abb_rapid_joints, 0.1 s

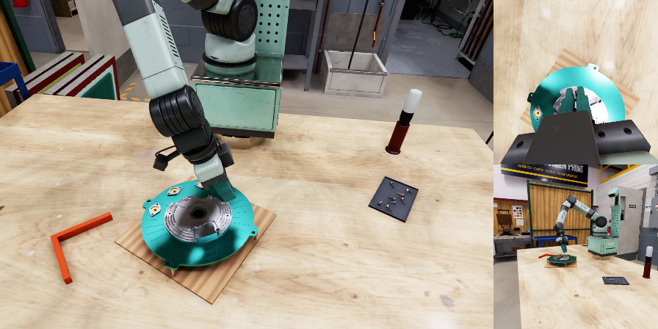R joints 31 53 38 110 -16 34 -98, 427 27 126, -13 36 -93, 95 32 -1, 8. Camera 916 107 600, -78 -6 -62, -11 99 3
MoveAbsJ [31.4,52.7,37.9,110.2,-15.9,33.9,-98.0], vmax, fine, tool0;
g_MoveTo 8.2;

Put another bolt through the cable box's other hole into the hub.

MoveAbsJ [35.7,53.4,35.4,109.6,-14.0,30.9,-95.5], vmax, fine, tool0;
g_MoveTo 0.2;
